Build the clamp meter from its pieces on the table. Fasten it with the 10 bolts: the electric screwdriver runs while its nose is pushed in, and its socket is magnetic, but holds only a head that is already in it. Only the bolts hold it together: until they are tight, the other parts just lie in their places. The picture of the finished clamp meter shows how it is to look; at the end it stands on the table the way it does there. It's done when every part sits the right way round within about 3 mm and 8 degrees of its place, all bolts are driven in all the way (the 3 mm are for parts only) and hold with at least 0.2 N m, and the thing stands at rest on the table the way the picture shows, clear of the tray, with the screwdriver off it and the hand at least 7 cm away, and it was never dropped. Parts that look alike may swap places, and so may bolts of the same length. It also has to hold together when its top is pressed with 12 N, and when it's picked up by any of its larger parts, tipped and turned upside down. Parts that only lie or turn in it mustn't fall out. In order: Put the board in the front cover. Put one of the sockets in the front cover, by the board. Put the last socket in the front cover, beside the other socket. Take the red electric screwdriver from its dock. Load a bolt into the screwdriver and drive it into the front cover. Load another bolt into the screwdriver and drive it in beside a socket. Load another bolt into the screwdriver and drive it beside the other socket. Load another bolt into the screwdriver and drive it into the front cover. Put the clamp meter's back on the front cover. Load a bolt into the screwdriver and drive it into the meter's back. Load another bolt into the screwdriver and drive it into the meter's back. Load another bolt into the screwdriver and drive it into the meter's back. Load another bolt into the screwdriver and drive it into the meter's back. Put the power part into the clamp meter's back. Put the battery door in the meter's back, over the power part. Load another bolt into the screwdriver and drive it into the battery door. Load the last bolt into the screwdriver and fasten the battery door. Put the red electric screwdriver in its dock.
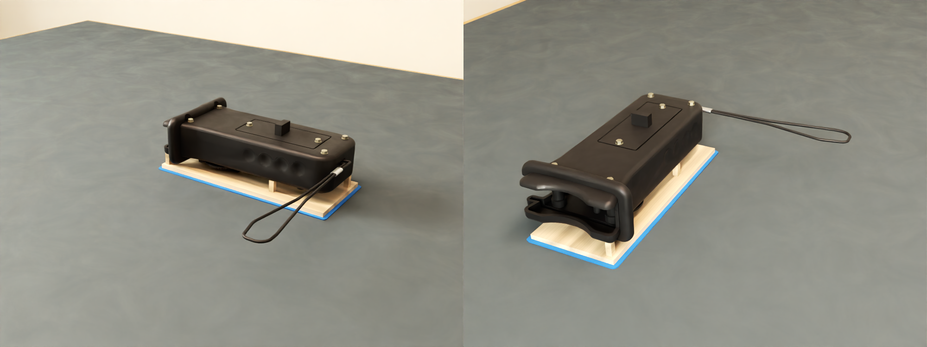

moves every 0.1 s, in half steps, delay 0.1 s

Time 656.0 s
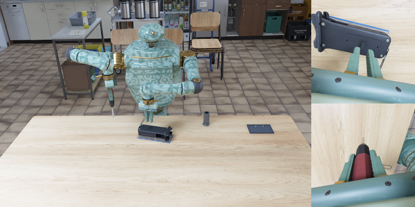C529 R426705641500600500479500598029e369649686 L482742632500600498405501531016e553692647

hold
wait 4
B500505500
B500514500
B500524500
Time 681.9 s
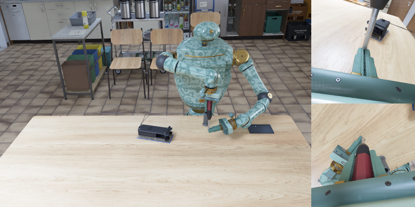C529 R570720618500600502411499546029e506654650 L570754618403517485485501599002e671735679

R500494502
hold
hold
hold
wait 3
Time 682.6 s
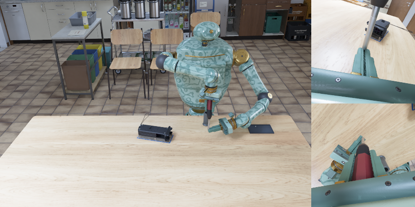C529 R570719618500600502411499546029e506654650 L569753618403517485485501599002e671735679

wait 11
L500496502499500502514
L500496502499500502513
L500500502500500500500
R500496502
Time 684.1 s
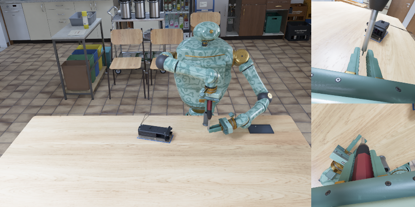C529 R570719618501600502411500546029e506654650 L569753618402516485485501599015e671735680

hold
L505500503
L512498505501500498500
R495494503 L530494511504500493500
R484492504 L550490519511500485500
